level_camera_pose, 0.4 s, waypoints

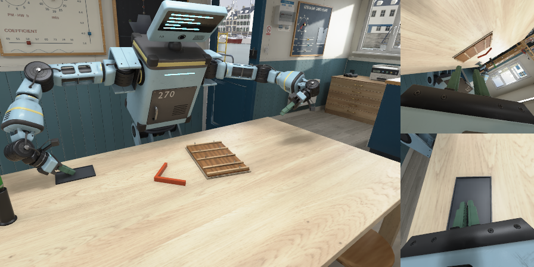R -521 543 895, 51 69 51, 71 0 -71, 6. L 454 361 1256, -76 56 -32, -11 -60 -79, 28. Base. Camera 1321, 1 37 93, 100 -3 0
R370636474551569551571500429006 L613590564424556468489440421028 B500500500

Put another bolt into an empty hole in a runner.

R370632474551570551571500429000 L613590564424556468489439421028
